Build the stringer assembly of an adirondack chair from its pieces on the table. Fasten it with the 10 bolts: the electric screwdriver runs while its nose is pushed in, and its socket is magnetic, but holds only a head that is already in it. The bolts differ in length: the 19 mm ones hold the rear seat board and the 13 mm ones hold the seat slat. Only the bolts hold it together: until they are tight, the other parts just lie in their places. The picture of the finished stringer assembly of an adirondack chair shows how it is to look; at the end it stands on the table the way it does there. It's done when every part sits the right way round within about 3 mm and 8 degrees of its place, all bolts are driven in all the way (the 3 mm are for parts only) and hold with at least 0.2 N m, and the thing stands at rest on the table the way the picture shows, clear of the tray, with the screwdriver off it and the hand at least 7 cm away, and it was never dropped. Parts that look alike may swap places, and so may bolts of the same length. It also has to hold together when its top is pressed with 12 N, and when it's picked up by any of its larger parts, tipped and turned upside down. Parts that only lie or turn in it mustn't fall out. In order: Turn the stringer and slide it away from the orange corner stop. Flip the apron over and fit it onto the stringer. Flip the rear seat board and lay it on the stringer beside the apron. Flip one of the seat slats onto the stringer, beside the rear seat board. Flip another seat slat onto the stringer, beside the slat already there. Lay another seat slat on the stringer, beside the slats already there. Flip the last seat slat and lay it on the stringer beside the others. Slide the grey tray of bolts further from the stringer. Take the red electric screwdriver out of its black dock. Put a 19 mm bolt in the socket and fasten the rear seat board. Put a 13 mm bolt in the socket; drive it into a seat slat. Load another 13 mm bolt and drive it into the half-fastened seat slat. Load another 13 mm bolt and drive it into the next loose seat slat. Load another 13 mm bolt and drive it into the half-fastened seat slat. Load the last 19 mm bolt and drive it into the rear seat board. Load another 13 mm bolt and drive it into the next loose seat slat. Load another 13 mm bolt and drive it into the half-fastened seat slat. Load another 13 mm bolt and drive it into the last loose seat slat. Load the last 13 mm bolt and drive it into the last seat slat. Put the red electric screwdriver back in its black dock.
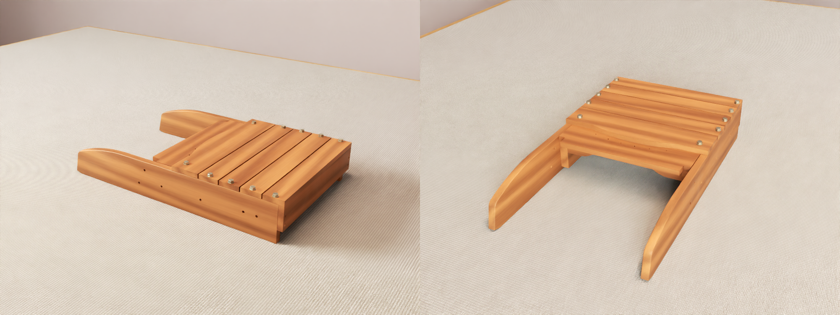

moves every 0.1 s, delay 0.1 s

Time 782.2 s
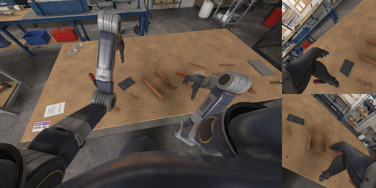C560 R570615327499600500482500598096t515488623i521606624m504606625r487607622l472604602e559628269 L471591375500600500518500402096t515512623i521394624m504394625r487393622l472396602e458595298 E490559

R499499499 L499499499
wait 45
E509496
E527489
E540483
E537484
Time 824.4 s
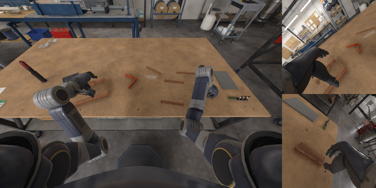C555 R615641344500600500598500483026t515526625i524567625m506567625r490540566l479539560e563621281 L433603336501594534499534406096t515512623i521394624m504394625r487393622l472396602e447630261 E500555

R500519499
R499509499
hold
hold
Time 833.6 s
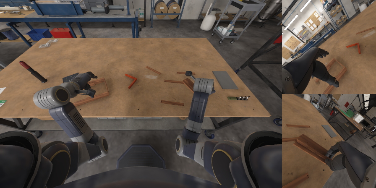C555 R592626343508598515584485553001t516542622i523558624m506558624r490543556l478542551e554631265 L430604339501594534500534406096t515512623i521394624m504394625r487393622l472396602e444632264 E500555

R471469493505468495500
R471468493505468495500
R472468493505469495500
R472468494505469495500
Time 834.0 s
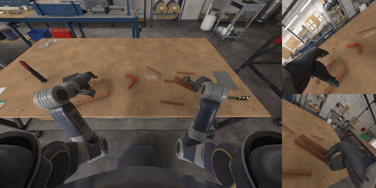C555 R579612341507596526548474584001t516542622i523558624m506558624r490543556l478542551e554632262 L430604339501594534500534406096t515512623i521394624m504394625r487393622l472396602e444632264 E500555

R474470494504471495500
R477473495504474496500
R483480496503481497500
R489487497501488498500
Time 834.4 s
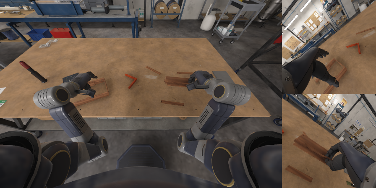C555 R568599339502594534508466594001t516542622i523558624m506558624r490543556l478542551e557630268 L430604339501594534500534406096t515512623i521394624m504394625r487393622l472396602e444632264 E500555

R495494498500494500500
R499498499
R500499499500499501500
hold
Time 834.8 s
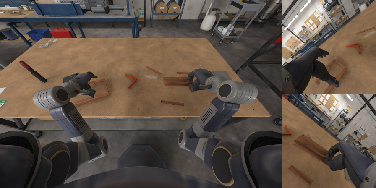C555 R565597339500594535500465594001t516542622i523558624m506558624r490543556l478542551e558629271 L430604339501594534500534406096t515512623i521394624m504394625r487393622l472396602e444632264 E500555

hold
hold
B501504500
B502513500
B504525500
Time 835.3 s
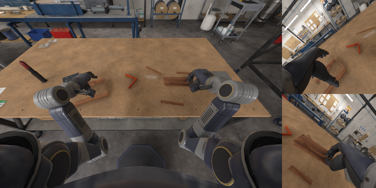C555 R565597339499594534500466594001t516542622i523558624m506558624r490543556l478542551e558629272 L430604339501594534500534406096t515512623i521394624m504394625r487393622l472396602e443632264 E500555

B506537500
Rt501519492 B507547501
B508555501
B510560500
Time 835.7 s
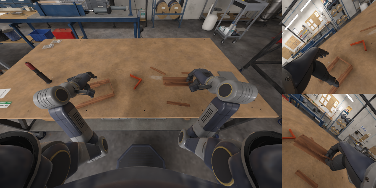C554 R565597335499594534498466594001t516542622i523558624m506558624r490543556l478542551e559628268 L430603333500594534501534406096t515512623i521394624m504394625r487393622l472396602e445631258 E500555

Rt501519491 B510563500
B510563501
B510561501
B509557500
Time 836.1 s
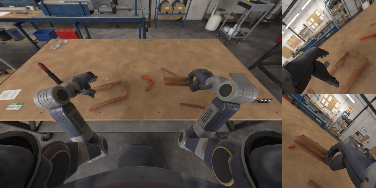C555 R563594336499594534500466594001t516542622i523558625m506558624r490543556l478542551e556626269 L428601337501594534499534406096t515512623i521394624m504394625r487393622l472396602e442629262 E500555

B508551500
B507542501
B505532501
B503521500
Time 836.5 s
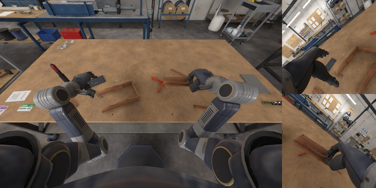C555 R569597339499594534499466594001t516542622i523558625m506558624r490543556l478542551e564629272 L434604338501594534501534406096t515512623i521394624m504394625r487393622l472396602e450632263 E500555

B501509500
hold
hold
hold
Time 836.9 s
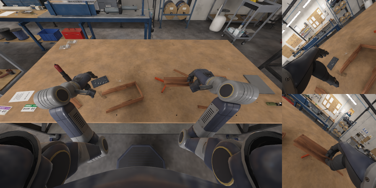C555 R568597336499594534499466594001t516542622i523558625m506558624r490543556l478542551e562629269 L433604336501594534500534406096t515512623i521394624m504394625r487393622l472396602e448632260 E500555

hold
hold
hold
hold
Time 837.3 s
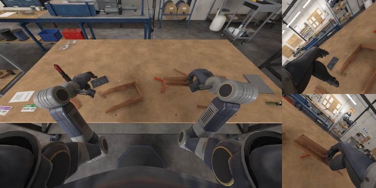C555 R567597336499594534499466594001t516542622i523558625m506558624r490543556l478542551e561629269 L432604336501594534500534406096t515512623i521394624m504394625r487393622l472396602e446632261 E500555

hold
hold
hold
hold
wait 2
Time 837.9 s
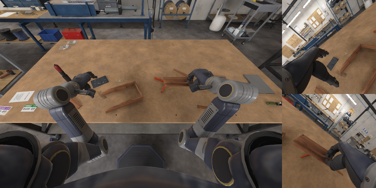C555 R567597336499594534499466594001t516542622i523558625m506558624r490543556l478542551e561629269 L432604336501594534500534406096t515512623i521394624m504394625r487393622l472396602e446632261 E500555

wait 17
Li501500500r500505501
Lm501500500r500528499l501515506
Li502500500m502500500r501560478l505546502
Lr502559452l507563478
Lr504535447l506548454
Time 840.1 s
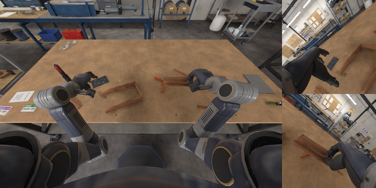C555 R567597336499594534499466594001t516542622i523558625m506558624r490543556l478542551e561629269 L432604336501594534500534406096t515512623i523395624m505394625r486440612l474427609e446632261 E500555

Ll503520458
Ll501502479
Lr500500498l500499493
R499500499500500501500 L501499499500500499500t500495501i501508501m500505500r500500499l501499496
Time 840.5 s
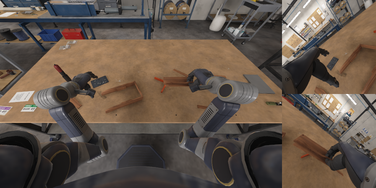C555 R567597336499594534499466594001t516542622i523558625m506558624r490543556l478542551e561629269 L432604336501594534500534406096t515512623i523394624m506394625r490460567l478462563e446632261 E500555

R496501501499499504500 L503499501499501496500t500488501i501513501m500512500
R493503503499499507500 L507499503499501493500t500492501i500507501m500512500
R487507505498498513500 L511498506498502487500t500494500i500505500m500505500
R481510507497497518500 L516498509497503482500t500499500i500501500
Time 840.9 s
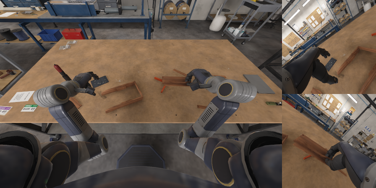C555 R565598337491594533501467594001t516542622i523558625m506558624r490543556l478542551e560629269 L435604337509594532502532405083t515503624i524405626m506405625r490460566l479461559e446631262 E500555

R477512509496496522500 L519497511496504478500t500490501i500506500m500503500r500500499l500500499
R475514510496496524500 L522497512496505476500t501479501i499510501m500510500r500500497l500500497
R475515511496496525500 L523498512496504476500t501471499i499514500m500514499
R475515511496496525500 L523498512496504476500t500505499i500497499m500499500r500500501l500500501
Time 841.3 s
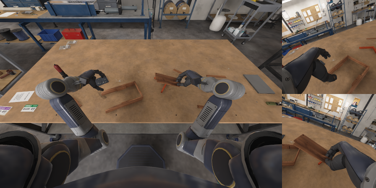C555 R553604342458587525505474596001t516542622i523558625m506558624r490543556l478542551e558630266 L445603342542587525506525403062t516489625i523413626m506411625r490460564l479461558e446630268 E500555

R475515510496496525500 L523498512496504475500i501492499l500500502
R474516510496496525500t501519491 L523499512496504475500
R474516511496496525500 L524499512496504475500l500500501
R474516511496496525500 L524499512496504475500
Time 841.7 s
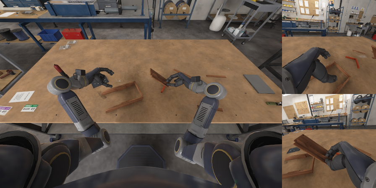C555 R540610346427567516506483598001t516542622i523558625m506558624r490543556l478542551e555632260 L456602348572567516507516402074t515497624i524408625m506408625r490460566l478461559e448629269 E500555

R474516510496496525500 L524500512496504476500
R474517510496496525500 L524500512497504476500
R474517511496496524500 L525500512497504475500
R473517511496496524500 L525501512496504475500
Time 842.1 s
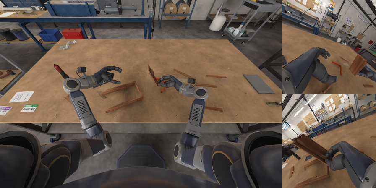C555 R528616351407535506504493600001t516542622i523558625m506558624r490543556l478542551e553633255 L468601353593537508505508400076t515498624i524408625m506408625r490460566l478461559e450630267 E500555

R475516510496497522500 L526501511496503478500
R478514508497498519500 L529500509497503481500
R484509505498498514500 L535500506498502486500
R490505502499499509500 L538500503498501491500
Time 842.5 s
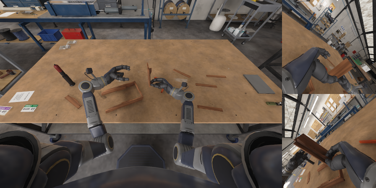C555 R518622355400505500500499600001t516542622i523558625m506558624r490543556l478542551e552633254 L481600358600506501501502400076t515498624i524408625m506408625r490460566l478461559e453631264 E500555

R495502500 L538500501499501495500
R499501499499500501500 L535499499
R500499499 L527499499
L516499499
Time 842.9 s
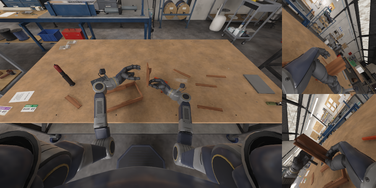C555 R516623356400499500500501600001t516542622i523558625m506558624r490543556l478542551e552633254 L497600359600499499499500400076t515498624i524408625m506408625r490460566l478461559e455631261 E500555

L507500499
hold
hold
hold
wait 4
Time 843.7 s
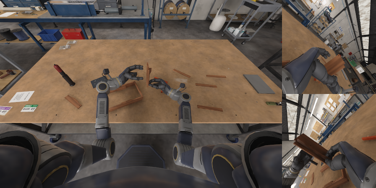C555 R516623356400499500500501600001t516542622i523558625m506558624r490543556l478542551e552633254 L500600359600500500500500400076t515498624i524408625m506408625r490460566l478461559e455631260 E500555

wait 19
L501499499500499500500
L505499499499496500500
L509499499498494499500
L513499500498492499500
L514500501498492499500
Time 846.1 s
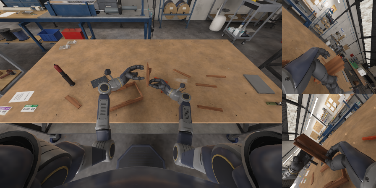C555 R516623356400499500500501600001t516542622i523558625m506558624r490543556l478542551e552633254 L502600359600499505505499400076t515498624i524408625m506408625r490460566l478461559e455632258 E500555

L514499500499495499500
L511499500
L507499500
L504500500
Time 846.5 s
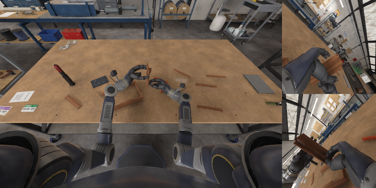C555 R516623356400499500500501600001t516542622i523558625m506558624r490543556l478542551e552633254 L507600360599498513512497401076t515498624i524408625m506408625r490460566l478461559e455632256 E500555

hold
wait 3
Lt500496500i500504500m500504500
Lt500493501m500503500
Lt500486500i499507500m500506499r500500497l501500498
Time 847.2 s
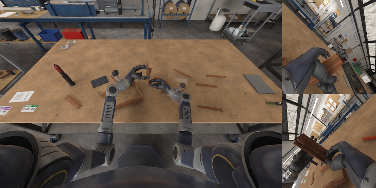C555 R516623356400499500500501600001t516542622i523558625m506558624r490543556l478542551e552633254 L509600361599498513512497401074t515498624i524408625m506408625r490460566l478461559e456632256 E500555

Lt501479499i499510500m500510499
Lt500499499i500504500m500504500r500500501l500500501
Rm500491496 Lt500502500i500503500r500500502l500500501
Lt500498500i500502500m500501500
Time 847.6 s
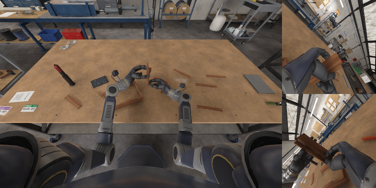C555 R516623356400499500500501600001t516542622i523558625m506558624r490543556l478542551e552633254 L509600360599498513512497401056t516486624i523415625m506415625r490460564l479461558e456632256 E500555

Lt500488499i500505500m500505500r500500498l500500499
Lt501480498i499509500m500509499r500500497l501500497
Lt501479497m500509499
Li499511499m500510498r500500497l501499497
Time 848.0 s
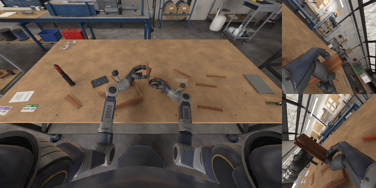C555 R516623356400499500500501600001t516542622i523558625m507558624r490543556l478542551e552633254 L509600360599498513512497401055t515486624i524416625m506416625r490460564l479461558e456632256 E500555

Lt501479496r500500497
Ll500500498
Lr500500497l500500498
Ll500500498
Lr500499497l500499498
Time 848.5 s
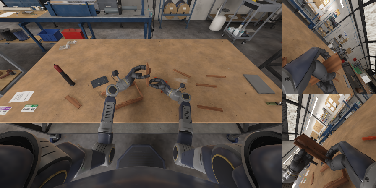C555 R516623356400499500500501600001t516542622i523558625m507558624r490543556l478542551e552633254 L509600360599498513512497401054t515485624i523417625m506417625r490460559l479460554e456632256 E500555

Ll500499498
Rt502518492
R500500499501500500500t501512495i499492497m499493497 Lr499499499l500499499
Rt501508497i499494498m499495498 Ll500499499
Rt500504499i500498499m500498499 Lr500499499
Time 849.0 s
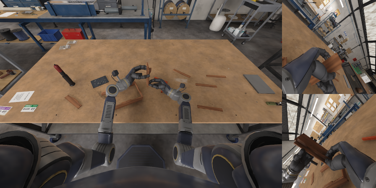C555 R516623356400499500500500600001t516542622i523559625m506558624r490543556l478542551e552633254 L509600360599498513512497401054t515485624i523417625m506417625r490459557l478459552e456632256 E500555

Rt499500500i500501500m501500500 Lr500499499
Rt500499500i500502500m501502500 Lr500498499
Rt500498500i500503500m500503500
Rt500496500i500503500m500504500
Rt499490501i500506500m500506500r500498504l500499503
Rt499490501i500504500r500499503
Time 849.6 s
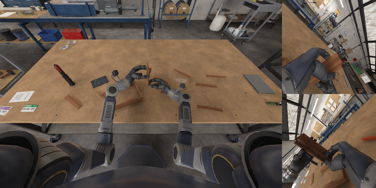C555 R516623356400499500500500600008t516539622i523562625m507562624r490543556l478542551e552633254 L509600361599498513512497401054t515485624i523417625m506416625r490457556l478458551e456632256 E500555

Rt499491501r500498507l501498506
Rt500495501m499501501r500500504l500499504
Rt500495501i501503501m499503501r500500504l500500503
Rt500496501r500500502l500500502
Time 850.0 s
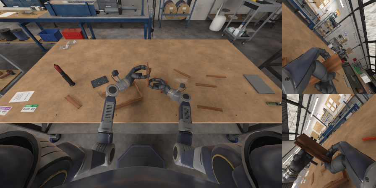C555 R516623356400499500500500600023t515529624i523566625m507567625r490541562l479540556e552633254 L509600361599498513512497401054t515485624i523417625m506416625r490457556l478458551e456632256 E500555

Rr500500502
Ri500501500
R500499499r500500502l500500501
R504499499r500499501
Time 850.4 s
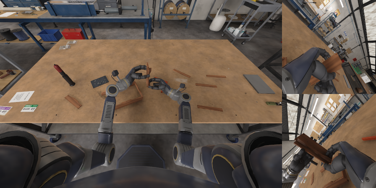C555 R516623356400499500500500600029t515525625i524569626m506569626r490541564l478540558e552633254 L509600361599498513512497401054t515485624i523417625m506416625r490457556l478458551e456632256 E500555

R510499499r500499501
R517499499l501499501
R522499499
R520500499
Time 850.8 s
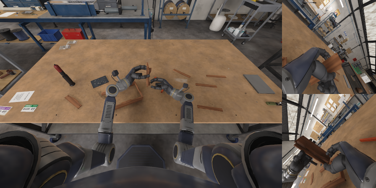C555 R521623356400499500500500600030t515525625i524569626m506569626r490540566l479539559e552633255 L509600361599498513512497401054t515485624i523417625m506416625r490457556l478458551e456632256 E500555

R515500499
R508499499
hold
R500499499
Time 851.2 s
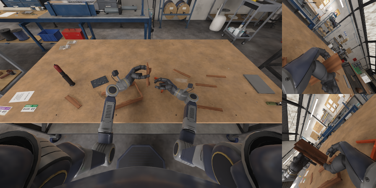C555 R527623356400499500500500600030t515525625i524569626m506569626r490540566l479539560e553633257 L509600360599498513512497401054t515485624i523417625m506416625r490457556l478458551e456632256 E500555

Lt502479496
Le494500501
R500499499
R502498498500500497500
R506496496501501493500
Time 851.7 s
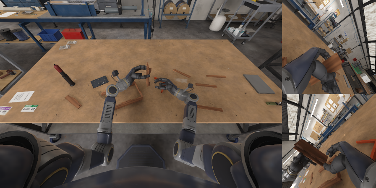C555 R527623356400499500500500600030t515525625i524569626m506569626r490540566l479539560e553632257 L508600361599498513513497401054t515485624i523416625m506416625r490457556l478458551e454632256 E500555

R512492492503502487500
R518489489504503481500
R521485488504504476500
R523484487504505473500 L498500498501500501500
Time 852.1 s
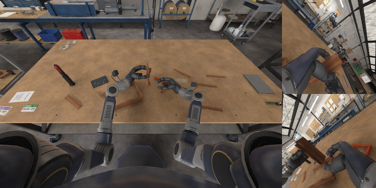C555 R532621353402518503502496600030t515525625i524569626m506569626r490540566l479539560e553633256 L509600360599498513512497401054t515485624i523416625m506416625r490457556l478458551e454632256 E500555

R523484486505505472500 L495502498502502504500
R523484485505504472500 L491505498504505507500
R522484485505504471500 L487508498507508510500
R522484486505505471500 L483511498508510513500
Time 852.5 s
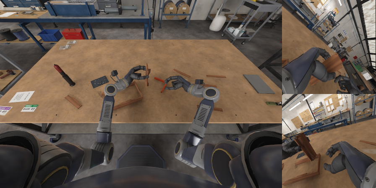C555 R543615348418556513507487599030t515525625i524569626m506569626r490540566l479539560e555632257 L507602360600504509509501400054t515485624i523416625m506416625r490457556l478458551e454632257 E500555

R521485486505505472500 L481512497509511515500
R520485485505504472500 L481513496510511517500
R521485485505504472500 L481513496510511517500
R521486486505504472500 L481512496510511516500
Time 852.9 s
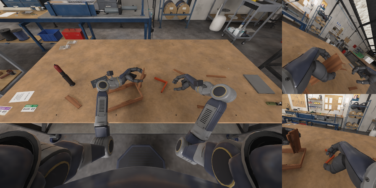C555 R554610342451584524506476597030t515525625i524569626m506569626r490540566l479539560e556632260 L499608358597525495492514401054t516485624i523416625m506416625r490457556l478458551e453631263 E500555

R519488487505504474500 L482512496510512516500
R517489488504504477500 L482513496509512517500
R513492491503503482500 L482513496509511517500
R508495494502502488500 L483513496510511517500
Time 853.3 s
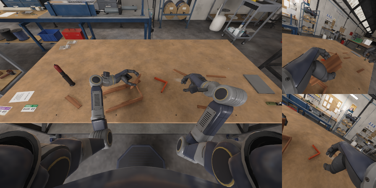C555 R564605337488594533502467595030t515525625i524569626m506569626r490540566l479539560e557632260 L491615357585550485470523407054t516485624i523416625m506416625r490457556l478458551e450628271 E500555

R504498496501501494500 L483513495510512517500
R501499498 L483513495510512517500
L483513495510511516500
L483514495509511516500
